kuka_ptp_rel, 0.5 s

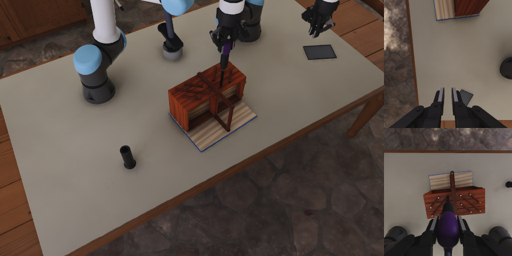R joints 35 7 76 84 90 35, 433 3 386, 0 0 -100, 0 -100 0, 34. L joints -15 -13 105 93 90 75, 477 392 322, 0 1 -100, -100 0 0, 14. Camera 1093 -509 1119, -48 27 -83, 49 87 0

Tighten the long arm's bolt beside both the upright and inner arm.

R: PTP_REL {A1 -3.98, A2 -3.49, A3 1.41, A4 -2.06, A5 0.01, A6 -3.99}
R: GRIP(24.6)
